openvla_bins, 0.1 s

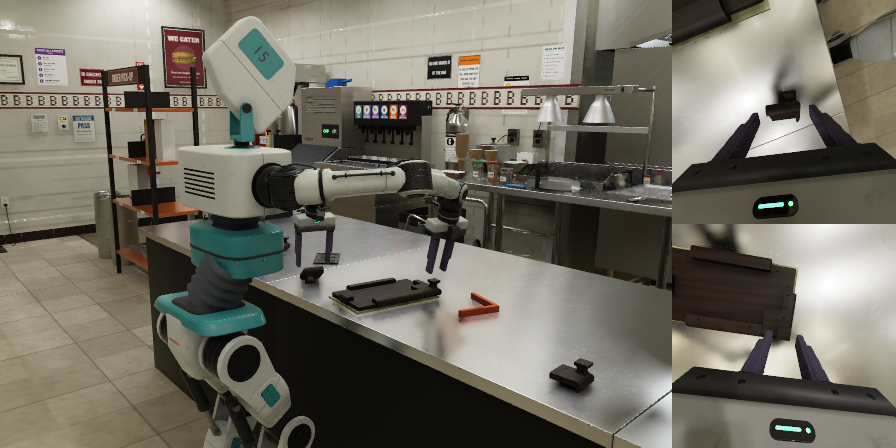R 312 136 1765, -13 90 41, 87 -10 49, 44. L -78 127 1927, -6 93 36, -93 7 -35, 92. Base. Camera 588, 0 -98 -20

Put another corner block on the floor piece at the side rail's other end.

128 128 128 128 128 128 87 128 133 130 128 128 128 184 128 128 128
